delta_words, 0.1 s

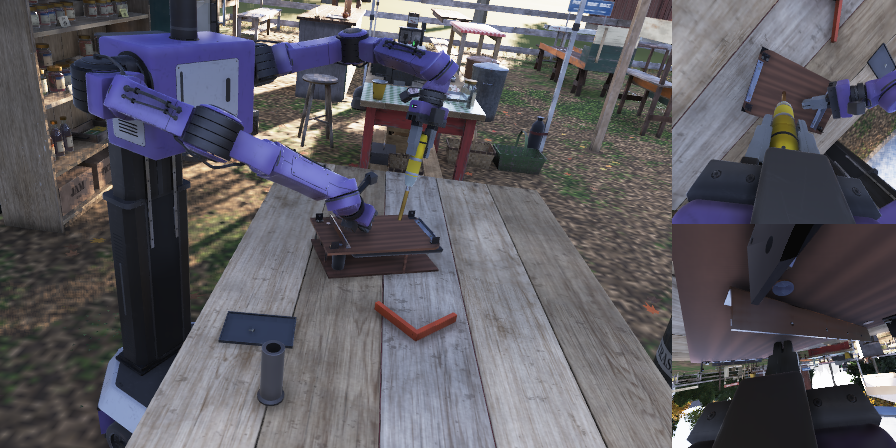R 137 593 1193, 38 67 64, -86 0 51, 2. L 252 398 1254, -13 96 -26, -86 -23 -45, 34. Base. Camera 685, 4 45 89, 100 -10 0

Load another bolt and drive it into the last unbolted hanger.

R down 1 close 2 L left 38 down 2 away 32 tipnear 9 tipleft 6 close 33 B500500500
